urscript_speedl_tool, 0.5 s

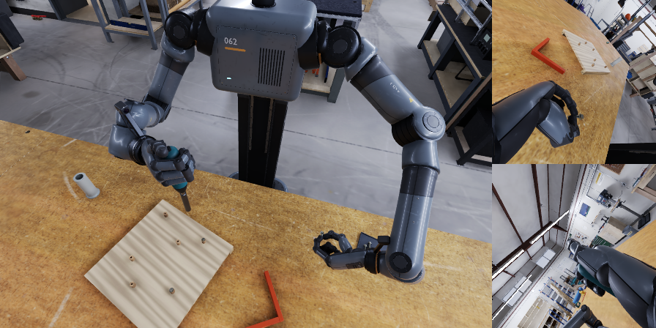R -81 335 310, 98 -21 5, 3 -10 -99, 0, tips 69 94 79, 24 46 85, 6 41 81, -13 35 74. L 240 700 308, -36 33 87, 78 -41 48, 0, tips 17 -40 107, 24 -53 109, 6 -44 70, -13 -41 62. Base. Camera 1542, 1 76 65, 100 -2 0

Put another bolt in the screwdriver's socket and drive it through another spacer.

speedl(in_tool([0.000, 0.000, 0.000, 0.00, 0.00, 0.00]), a=5) # right
rq_move(255) # right
set_thumb([0.000, 0.000, 0.000]) # right
set_index([0.000, 0.000, 0.000]) # right
set_middle([0.000, 0.000, 0.000]) # right
set_ring([0.000, 0.000, 0.000]) # right
speedl(in_tool([0.115, -0.137, 0.061, 0.33, 0.60, -0.13]), a=5) # left
rq_move(255) # left
set_thumb([0.000, 0.000, 0.000]) # left
set_index([0.000, 0.002, -0.002]) # left
set_middle([0.000, 0.000, 0.000]) # left
set_ring([0.000, 0.000, 0.000]) # left
set_base([0.000, 0.000, 0.000])
